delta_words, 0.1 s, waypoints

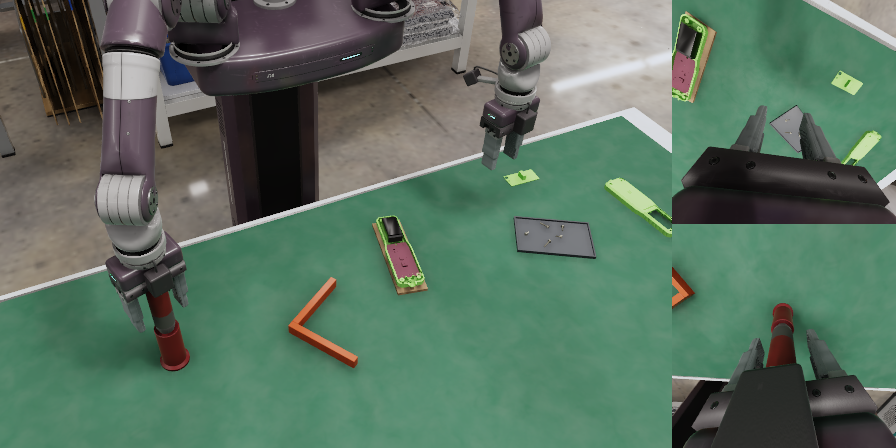R -260 788 630, 1 100 1, -76 1 -65, 63. L 315 765 980, 0 100 0, 81 0 58, 47. Base. Camera 1682, 1 69 72, 100 -1 0

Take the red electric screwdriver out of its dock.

R away 1 tipaway 0 close 40 L right 0 cw 1 B500500500
